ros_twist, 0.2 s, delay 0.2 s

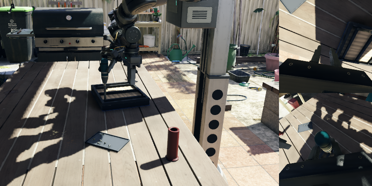R 491 154 200, 42 65 -63, 85 -53 1, 36. L 369 281 180, -1 0 -100, 25 -97 0, 28. Base. Camera 453 1438 543, -10 -93 -34, -99 10 2

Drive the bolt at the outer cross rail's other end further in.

right_twist: {linear: {x: 0.000, y: 0.000, z: 0.000}, angular: {x: 0.00, y: 0.00, z: 0.00}}
right_gripper: {position: 0.000}
left_twist: {linear: {x: 0.000, y: 0.000, z: 0.000}, angular: {x: 0.00, y: 0.00, z: 0.00}}
left_gripper: {position: 0.028}
cmd_vel: {linear: {x: 0.000, y: 0.000}, angular: {z: 0.00}}
